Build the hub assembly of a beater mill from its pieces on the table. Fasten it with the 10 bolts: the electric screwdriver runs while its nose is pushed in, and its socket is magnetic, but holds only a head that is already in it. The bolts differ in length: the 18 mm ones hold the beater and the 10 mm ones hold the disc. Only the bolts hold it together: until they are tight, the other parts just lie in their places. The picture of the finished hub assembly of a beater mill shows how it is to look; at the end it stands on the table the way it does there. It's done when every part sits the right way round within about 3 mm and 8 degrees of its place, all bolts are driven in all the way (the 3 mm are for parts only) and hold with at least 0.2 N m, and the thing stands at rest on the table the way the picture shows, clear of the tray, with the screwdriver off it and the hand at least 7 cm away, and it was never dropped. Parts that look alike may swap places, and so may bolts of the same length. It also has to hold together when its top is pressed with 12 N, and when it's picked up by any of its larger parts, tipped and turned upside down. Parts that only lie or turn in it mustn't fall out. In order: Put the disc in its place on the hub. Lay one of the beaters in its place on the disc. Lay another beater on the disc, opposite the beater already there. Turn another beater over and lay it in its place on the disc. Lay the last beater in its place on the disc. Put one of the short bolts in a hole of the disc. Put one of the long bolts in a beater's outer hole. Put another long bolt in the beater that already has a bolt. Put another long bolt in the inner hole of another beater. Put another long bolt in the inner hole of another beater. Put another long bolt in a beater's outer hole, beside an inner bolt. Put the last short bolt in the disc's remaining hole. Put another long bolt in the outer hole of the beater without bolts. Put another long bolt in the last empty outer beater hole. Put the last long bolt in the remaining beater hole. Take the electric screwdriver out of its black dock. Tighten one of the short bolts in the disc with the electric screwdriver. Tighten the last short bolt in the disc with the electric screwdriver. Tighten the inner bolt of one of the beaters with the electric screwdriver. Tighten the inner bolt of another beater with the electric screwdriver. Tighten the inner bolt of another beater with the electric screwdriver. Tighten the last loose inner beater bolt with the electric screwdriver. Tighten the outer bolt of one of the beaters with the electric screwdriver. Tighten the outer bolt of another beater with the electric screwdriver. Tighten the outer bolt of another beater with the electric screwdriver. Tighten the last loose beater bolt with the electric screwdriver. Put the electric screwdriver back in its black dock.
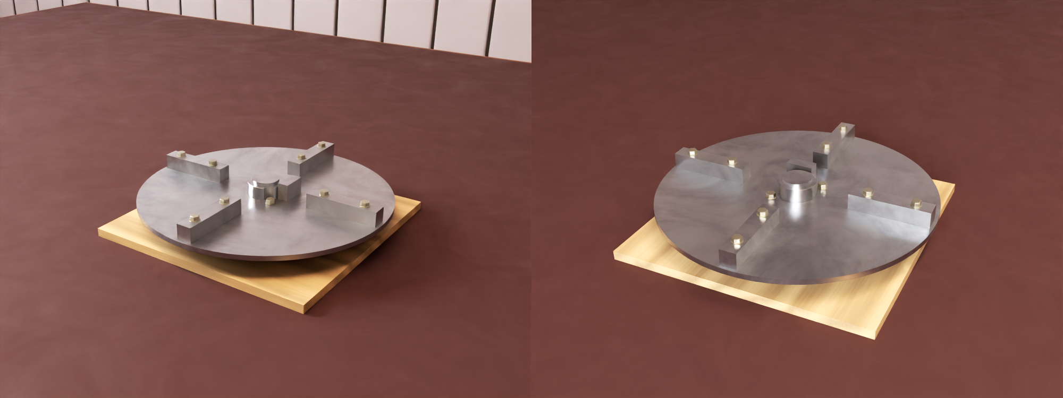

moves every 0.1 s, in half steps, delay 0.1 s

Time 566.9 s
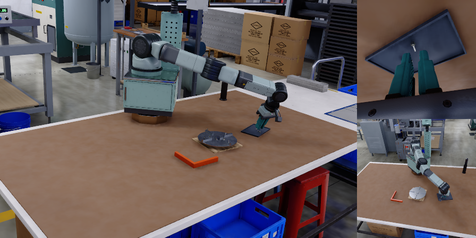C520 R616674721479591536414500449012e549601705

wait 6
R500504500
R500508500500498502500
R502510500
R502510502500498500500
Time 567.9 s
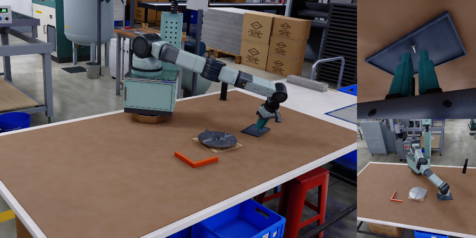C520 R616675721478591536414500449012e549601706

R500512500500498500500
R500512498
R500508500
R500506500
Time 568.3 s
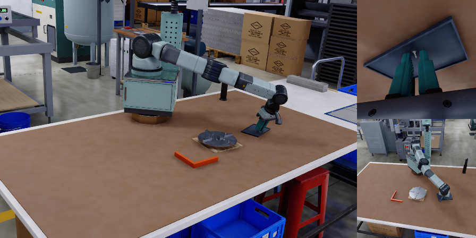C520 R616678721478591536415500448012e550603709

R500506500
hold
R500502500
hold
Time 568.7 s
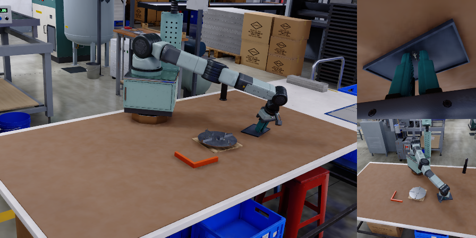C520 R616679721478591536415500448012e551604710

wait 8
R500500500500500500488
hold
hold
hold
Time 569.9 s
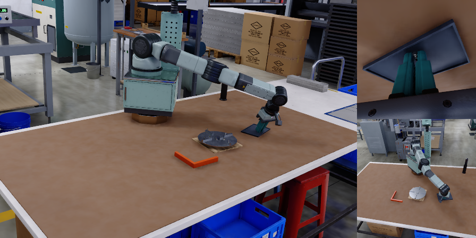C520 R616679721478591536415500448006e551604710

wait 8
R500498500
R500494500
R498486498498500500500
R495476495495500497500
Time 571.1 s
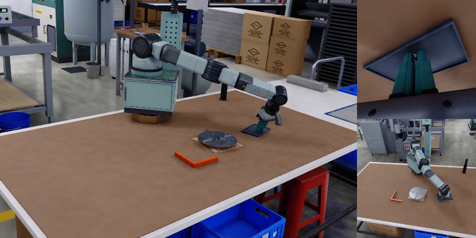C520 R616678721478591536415499448006e551604710

R490466488489500494500e472466437
R482458480484498489500
R476454477478498485500
R469452473473500484500
